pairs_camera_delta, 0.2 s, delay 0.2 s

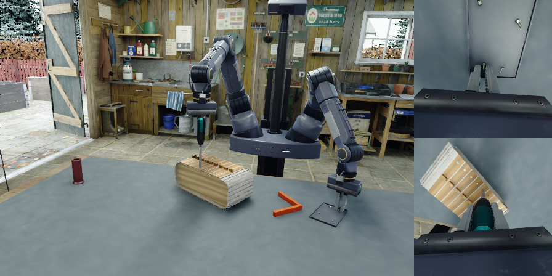R -24 -22 1138, -2 97 24, -99 2 -15, 31. L 513 267 1121, -3 96 29, -73 -22 65, 9. Base. Camera 567, 3 -96 -28

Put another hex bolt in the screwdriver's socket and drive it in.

R: position x=+1 y=+5 z=+1 rotation rx=+0.0 ry=-0.1 rz=+0.4 grip=-31 | L: position x=+0 y=+2 z=+1 rotation rx=-0.2 ry=-0.1 rz=+0.4 grip=-9
